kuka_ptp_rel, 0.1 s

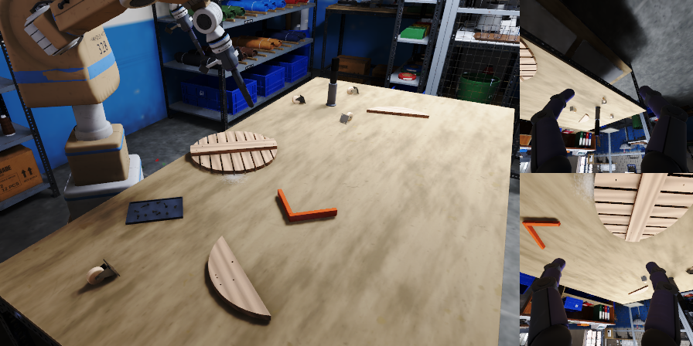R joints 122 36 -119 101 -66 0 66, 507 -292 250, 41 -2 -91, 6 100 0, 125, tips 0 -71 147, 0 70 148. L joints 127 41 -113 123 -72 -2 80, 433 271 266, 42 0 -91, 0 100 0, 99, tips 0 58 146, 0 -58 147. Torso joints 494. Base. Camera 291 -1325 606, 21 83 -51, 97 -24 0

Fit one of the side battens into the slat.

R: PTP_REL {A1 -0.83, A2 1.85, A3 -0.66, A4 -0.53, A5 -0.15, A6 -1.03, A7 0.34}
R: GRIP(82.0)
R: SET_thumb({thumb_x 0.0, thumb_y 8.0, thumb_z 1.1})
R: SET_index({index_x 0.0, index_y -11.4, index_z 0.9})
L: GRIP(100.0)
